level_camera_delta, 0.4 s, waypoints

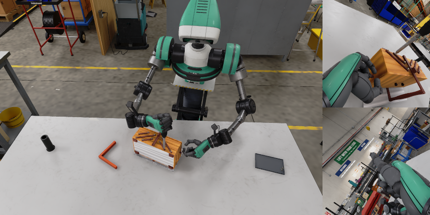R 58 678 671, 92 -22 33, 30 -14 -94, 0, tips 68 94 79, 22 33 67, 5 30 59, -11 28 54, -27 34 66. L 109 939 686, -83 35 44, 40 -17 90, 5, tips 18 -33 106, 18 -61 108, 7 -44 74, -10 -40 66, -21 -39 59. Base. Camera 1053, -1 69 73, 100 1 0

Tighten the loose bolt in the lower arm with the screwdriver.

R500502500500500501500t497501500i500501495m500503498r500502496l500501496 L500500501500501501499t500499500i500501500m500500500r500500499l500500500 B500500500
